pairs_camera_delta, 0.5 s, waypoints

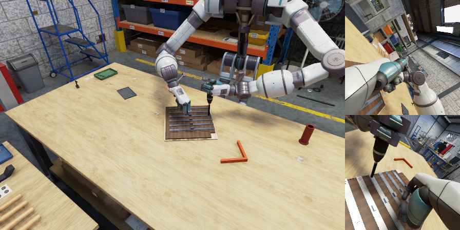R 64 -12 1315, 3 80 60, 50 51 -70, 1, tips 24 43 133, 27 74 136, 8 54 93. L 163 -189 1284, -80 -40 45, 60 -47 65, 0, tips 85 -117 98, 31 -54 95, 7 -47 86. Base. Camera 844, -3 -80 -60

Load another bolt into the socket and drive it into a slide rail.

R: position x=+0 y=+0 z=+0 grip=-1 thumb thumb_x=+0 thumb_y=+0 thumb_z=+0 index index_x=+0 index_y=+0 index_z=+0 middle middle_x=+0 middle_y=+0 middle_z=+0 | L: position x=+0 y=+2 z=+1 rotation rx=+0.6 ry=-0.3 rz=+0.4 thumb thumb_x=-2 thumb_y=-1 thumb_z=+0 index index_x=+0 index_y=+0 index_z=-3 middle middle_x=+0 middle_y=-2 middle_z=-4 | base forward=+0 left=+0 turn_left=+0.0
